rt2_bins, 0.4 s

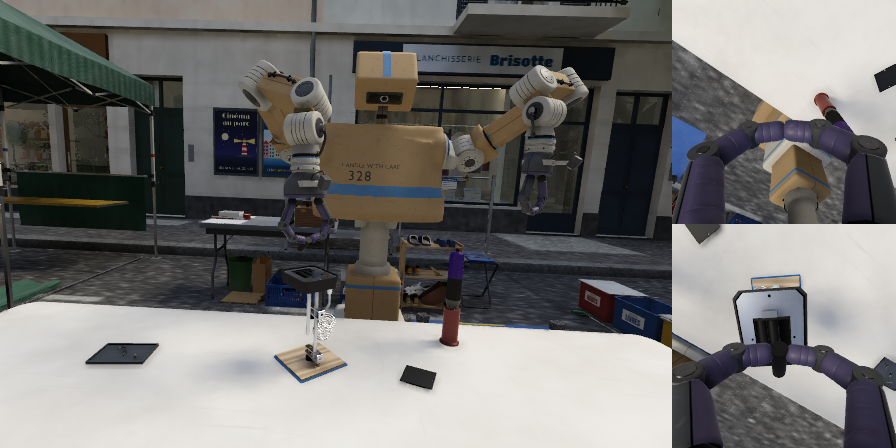R 473 -178 265, 7 5 -100, 55 -83 0, 9, tips 0 -17 130, 0 9 131. L 350 339 332, 0 0 -100, 63 -78 0, 0, tips 0 7 129, 0 -6 129. Base. Camera 1162 -93 409, -99 -3 -14, -4 100 4

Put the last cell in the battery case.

0 128 127 124 128 128 133 255 128 128 128 128 128 128 128 128 128 128 128 128 255 128 128 128 128 128 128 128 128 128
